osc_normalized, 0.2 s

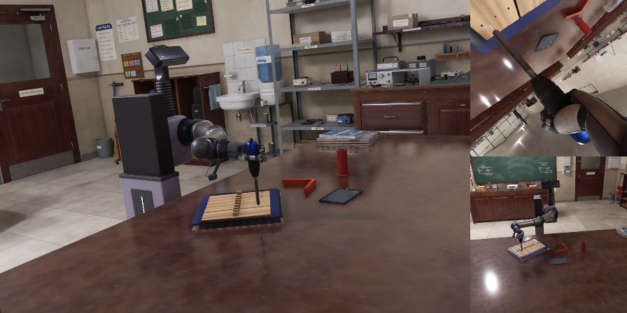R -304 -733 208, -27 -96 -10, 96 -26 -7, 0, tips 13 43 101, 18 47 102, 4 33 101, -10 39 98. Base. Camera -1496 -1586 526, 76 61 -20, 60 -79 -11

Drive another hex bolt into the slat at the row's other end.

[0.001, 0.000, -0.005, 0.000, 0.000, 0.000, 1.00, 0.000, 0.000, 0.000, 0.000, 0.000, 0.000, 0.000, 0.000, 0.000, -0.001, -0.006, -0.004, 0.000, 0.000, 0.000]
